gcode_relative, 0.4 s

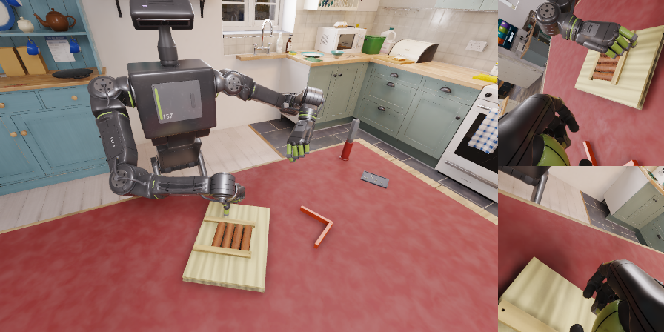R 388 76 70, 0 4 -100, -83 56 2, 21, tips 17 22 106, 17 72 107, 7 43 74, -10 40 66, -21 39 60. L 406 337 217, 25 11 -96, -44 90 -1, 22, tips 16 -21 107, 17 -72 108, 6 -44 74, -10 -40 66, -21 -39 59. Base. Camera 944 -133 681, -72 37 -58, 43 90 3

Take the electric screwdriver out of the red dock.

T1 G91 G1 X0.0 Y-0.4 Z0.0 A0.0 B0.0 C0.0 S20.9
T2 G91 G1 X0.0 Y-0.4 Z0.2 A0.0 B0.0 C0.0 S22.2
M100 (base) 0.0 77.6 0.0
